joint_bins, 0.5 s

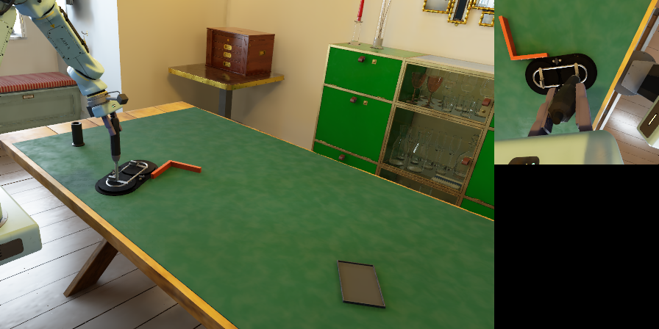R joints -12 21 7 122 -53 47 -82, 483 59 199, 19 -34 -92, -87 -50 1, 28. Torso joints 492. Base. Camera -91 -993 640, 69 59 -42, 68 -73 8

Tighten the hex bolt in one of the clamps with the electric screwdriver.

128 129 128 128 128 127 129 0 128 128 128 128
